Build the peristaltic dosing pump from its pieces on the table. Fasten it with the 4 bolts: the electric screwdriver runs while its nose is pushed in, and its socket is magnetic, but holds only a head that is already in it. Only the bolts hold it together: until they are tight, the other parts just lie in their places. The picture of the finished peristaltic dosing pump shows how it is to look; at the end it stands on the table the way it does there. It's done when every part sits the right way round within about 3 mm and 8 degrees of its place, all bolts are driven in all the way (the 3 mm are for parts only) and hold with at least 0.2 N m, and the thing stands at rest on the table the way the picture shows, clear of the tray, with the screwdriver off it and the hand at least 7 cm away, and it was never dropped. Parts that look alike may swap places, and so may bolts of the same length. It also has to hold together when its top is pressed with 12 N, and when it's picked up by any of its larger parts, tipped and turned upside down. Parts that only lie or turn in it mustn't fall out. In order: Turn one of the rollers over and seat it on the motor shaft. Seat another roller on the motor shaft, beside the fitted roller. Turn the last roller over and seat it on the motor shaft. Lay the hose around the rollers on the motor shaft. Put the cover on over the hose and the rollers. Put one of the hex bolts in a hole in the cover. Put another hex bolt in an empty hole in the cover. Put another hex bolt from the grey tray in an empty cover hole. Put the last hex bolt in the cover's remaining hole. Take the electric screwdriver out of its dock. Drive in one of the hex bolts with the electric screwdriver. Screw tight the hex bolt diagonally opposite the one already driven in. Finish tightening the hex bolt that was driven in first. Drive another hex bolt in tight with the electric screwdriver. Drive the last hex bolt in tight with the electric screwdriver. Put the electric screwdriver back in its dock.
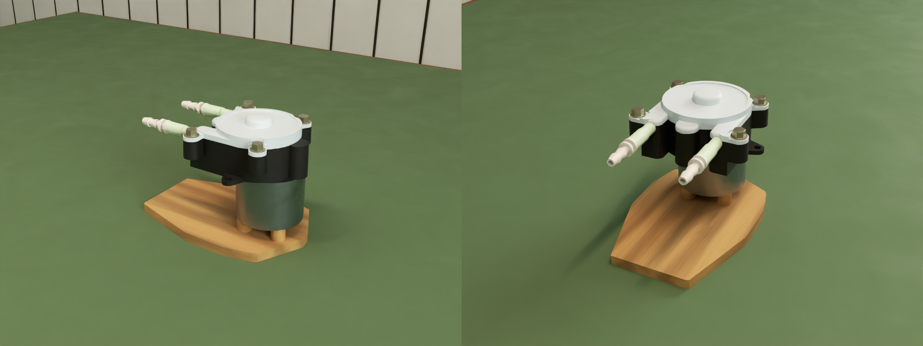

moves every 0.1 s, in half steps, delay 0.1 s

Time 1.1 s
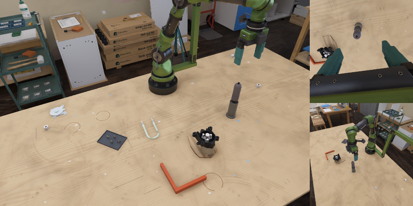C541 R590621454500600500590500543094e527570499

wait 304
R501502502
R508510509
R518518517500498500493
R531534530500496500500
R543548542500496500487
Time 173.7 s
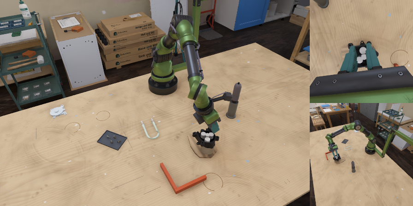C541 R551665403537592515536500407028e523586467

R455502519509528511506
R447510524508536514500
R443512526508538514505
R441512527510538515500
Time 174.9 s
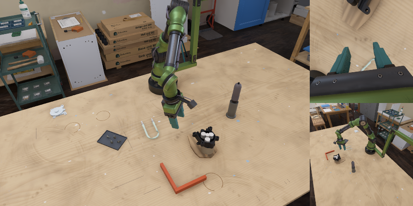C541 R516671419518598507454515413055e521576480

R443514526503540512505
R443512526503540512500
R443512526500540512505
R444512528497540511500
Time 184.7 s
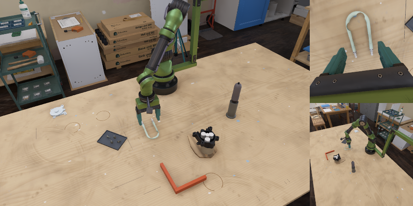C541 R485687436500600500405500468076e521576480

R499536506
R499520503
R500510500
hold
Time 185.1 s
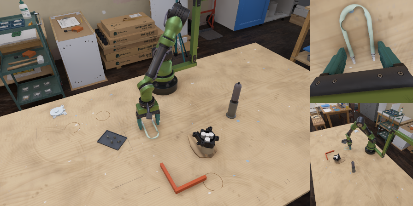C541 R485696437500600500405500469076e521580474

hold
R500500500500500500476
hold
hold
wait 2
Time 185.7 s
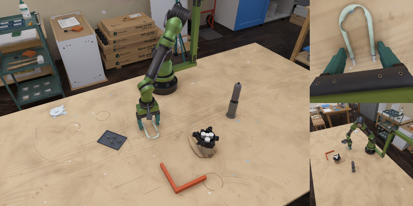C541 R485696437500600500405500468069e521580474

hold
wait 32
R500492500
R502478499
R508460495
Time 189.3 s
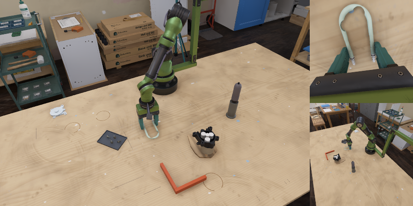C541 R485696437500600500405500469061e521580474

R523440488
R534432486503498501500
R534440486
R530454488503498501500
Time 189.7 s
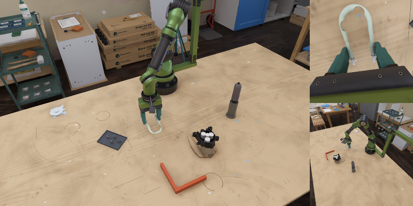C541 R489684435500600500405500468061e523575483

R522466491
R526468489503500501500
R542460481503500501500
R561456474504498502500
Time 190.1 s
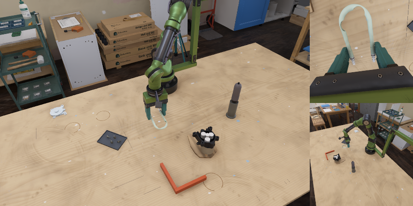C541 R495675433499600502406500467061e524573489

R577458468506496501500
R585470466506496501500
R587484462506496501500
R591496460506496501500
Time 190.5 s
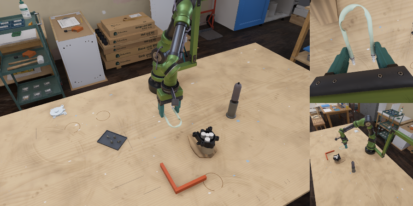C541 R511666426497600505406499465061e530574491

R591504457506498501500
R588508459506498501500
R578508463504496502500
R560510472503498501500
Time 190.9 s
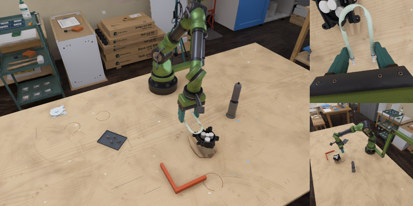C541 R531666417495599510407500463061e540582484

R537512484502498499500
R518512491
hold
hold
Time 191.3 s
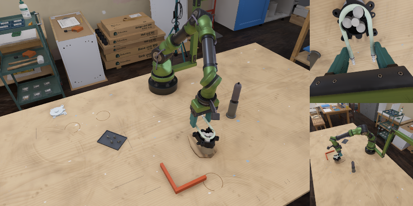C541 R540669413495599512408500461061e544587480

hold
R500500500
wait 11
R500504500
R500506500
R500510500500502500500
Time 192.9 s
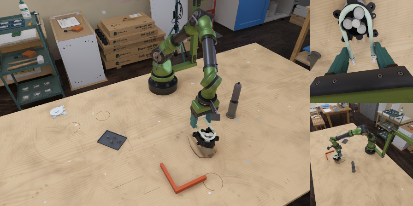C541 R540669413495599512408500461061e544587480

R500510500
R500510500
R499508503
R500504504
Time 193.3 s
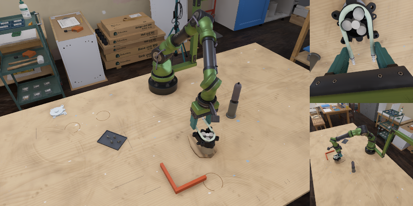C541 R540671413495599512407500462061e545588479

R500504504
R499506503494500499500
R498510501491500496500
R498510501491500496500
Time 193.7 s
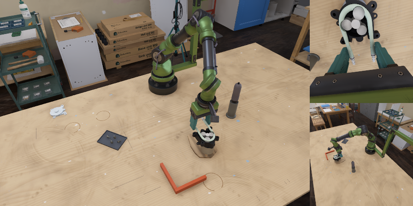C541 R540673414495599510407499462061e545587481

R498508501493500497500
R500506500
R500506500499500498500
R500506500
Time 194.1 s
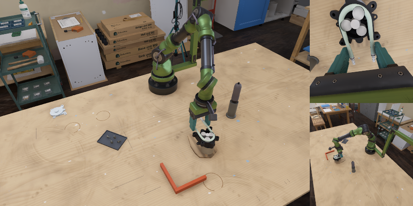C541 R540674414498600504407500462061e545586483

R500506500497500499500
R500508500497500499500
R500508500494500499500
R499506498494500499500
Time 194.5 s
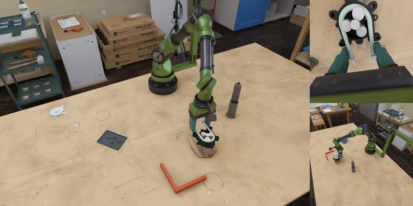C541 R540676413499600502407500462061e545586483

R499504498496500498500
hold
hold
hold
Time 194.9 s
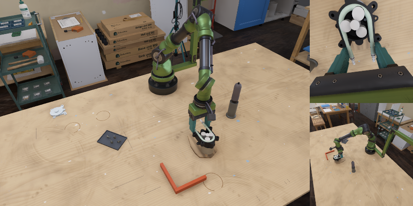C541 R540677413500600500408500462061e544585484

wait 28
R500502500500500500514
R500502500500500500507
hold
hold
hold
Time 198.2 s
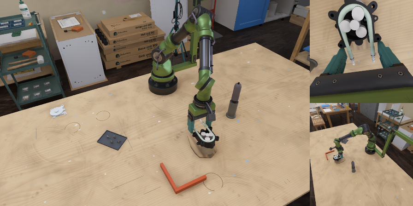C541 R540677413500600500408500462075e545585483

hold
hold
hold
R500494500
R500482500
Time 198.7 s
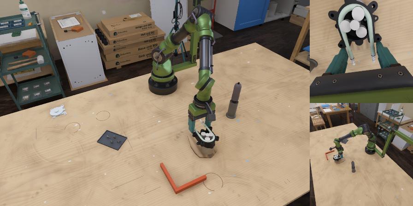C541 R540677413500600500408500462068e545585483

R500468500
R500456500
R500456500
R500466500
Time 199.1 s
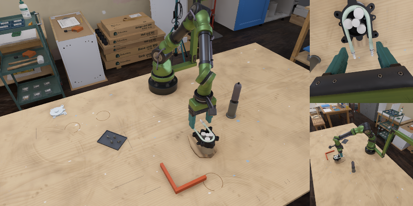C541 R540669413500600499408500462068e543583486

R500480500
hold
hold
R500500500
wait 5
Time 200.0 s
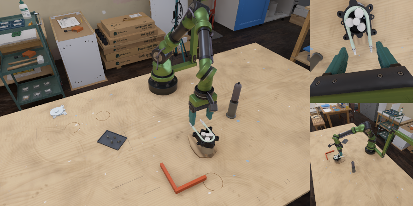C541 R540666413500600500408500462068e542581487

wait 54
R492502503498498501504
R476502508498494501500
R455504514501486502500
R431504522500480504500
R415506527500476504503
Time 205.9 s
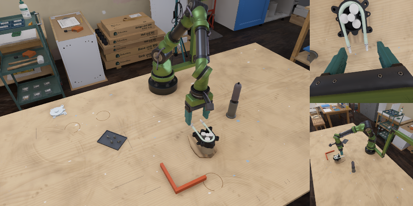C541 R535666415499600499410499457072e539580488

R408508529500474504500
R403508530501472506503
R403508530501472506500
R402508528501472506500
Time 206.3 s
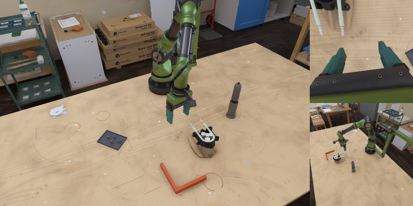C541 R515668421496600499420496440078e530574490

R399508528501472506500
R398508529501472506503
R399510530503472508500
R409508528503474505500
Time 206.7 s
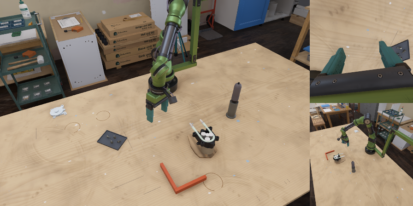C541 R493670428492600498435494424081e521571490

R425506523503480505500
R442506517502484503500
R457506515502488503500
R456504516502488503500
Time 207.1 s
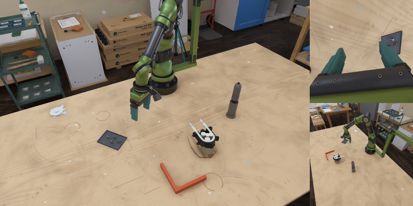C541 R476671433489599499449493414081e515571489

R437502520502482503500
R419504525503478505500
R408506527503476505500
R402508528503474505500
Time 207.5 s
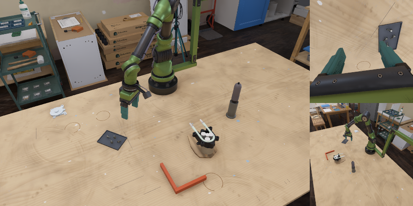C541 R462672437487599499461494408081e511571487

R401508531504472507500
R407510528504472507500
R414510525503476505500
R431508522503482505500
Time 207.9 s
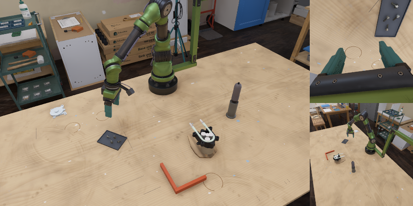C541 R441674443483599499480495402081e502573483

R453504515502488503500
R458504512502488503500
R447504517502484503500
R429506523503480505500
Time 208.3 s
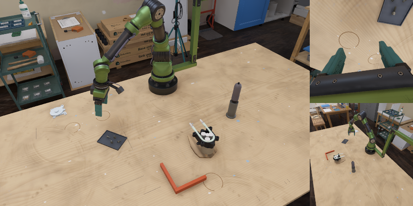C541 R429676447481598498492497400081e495575480

R414506525506476506500
R405506529506474506500
R400508532506474506500
R401510534506474506500
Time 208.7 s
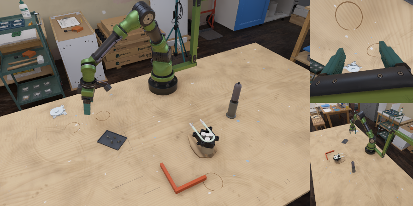C541 R410677453478597498510501400081e484578478

R401510531506472506500e443536484
R400508529507472507500e446546475
R401508531507472507500e446550477
R405506533507474507500e444552483
